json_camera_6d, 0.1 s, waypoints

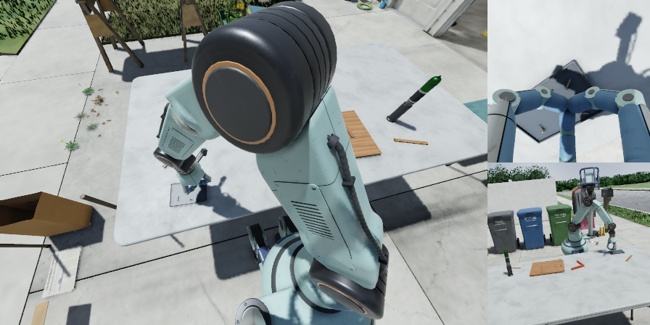R -184 86 652, 0 47 88, 54 74 -40, 1, tips 0 -10 128, 7 4 128, -8 3 127. Base. Head -14 62. Camera 650, 0 -47 -88
{"arm": {"position": [-0.184, 0.086, 0.652], "rotation": [0.841, -0.479, 0.251, 0.541, 0.742, -0.396], "gripper": 0.001, "thumb": [0.000, -0.010, 0.128], "index": [0.007, 0.004, 0.128], "middle": [-0.008, 0.003, 0.127]}, "base": [0.000, 0.000, 0.000], "head": [-0.245, 1.081]}

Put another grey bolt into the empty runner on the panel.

{"arm": {"position": [-0.189, 0.089, 0.652], "rotation": [0.821, -0.501, 0.274, 0.570, 0.729, -0.379], "gripper": 0.013, "thumb": [0.000, -0.015, 0.132], "index": [0.013, 0.007, 0.132], "middle": [-0.012, 0.008, 0.132]}, "base": [0.000, 0.000, 0.000], "head": [-0.247, 1.079]}
